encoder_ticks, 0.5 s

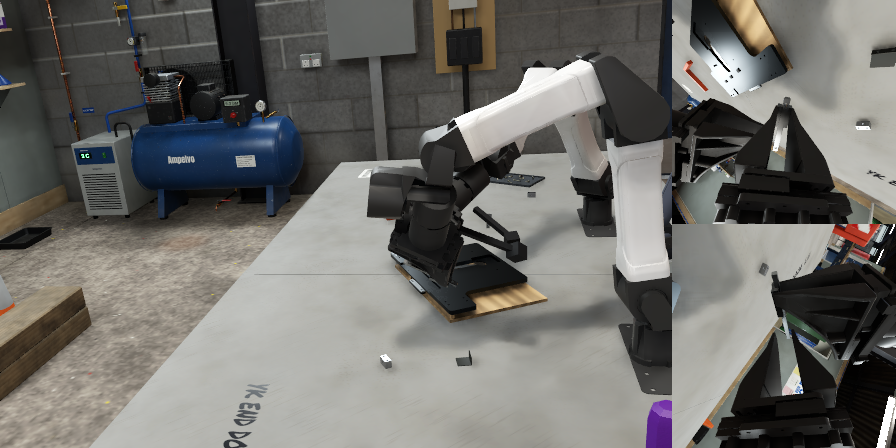R joints 55 33 89 -9 94 57, 396 223 130, 59 71 -39, -24 61 76, 20. L joints -8 6 105 59 55 -22, 363 257 108, 21 -56 -80, 35 81 -47, 16. Camera 276 1222 540, 25 -91 -32, -97 -23 -10
2675,2423,3062,1942,3122,2697,20,1955,2117,3246,2722,2668,1796,16

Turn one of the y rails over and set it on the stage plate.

2670,2460,3020,1942,3111,2717,20,1955,2117,3246,2712,2669,1795,13
